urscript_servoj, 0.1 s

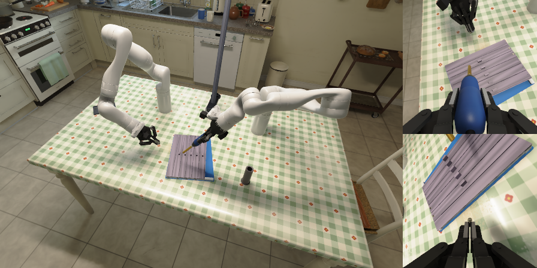R joints -7 43 3 105 -41 63 99, 432 -214 850, -24 60 -76, 80 -32 -50, 2. L joints -32 61 -96 102 48 57 34, 461 61 999, 0 -57 -82, -98 16 -11, 33. Camera 1116 223 1705, -68 -18 -71, -29 96 4
servoj([-0.1148, 0.7507, 0.0563, 1.8405, -0.7114, 1.0944, 1.7358]) # right
rq_move(250) # right
servoj([-0.5619, 1.0730, -1.6706, 1.7831, 0.8391, 0.9885, 0.5957]) # left
rq_move(157) # left

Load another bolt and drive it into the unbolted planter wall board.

servoj([-0.1283, 0.8077, -0.0672, 1.7778, -0.7262, 1.0763, 1.9646]) # right
rq_move(255) # right
servoj([-0.5639, 1.0739, -1.6728, 1.7830, 0.8379, 0.9884, 0.5971]) # left
rq_move(254) # left
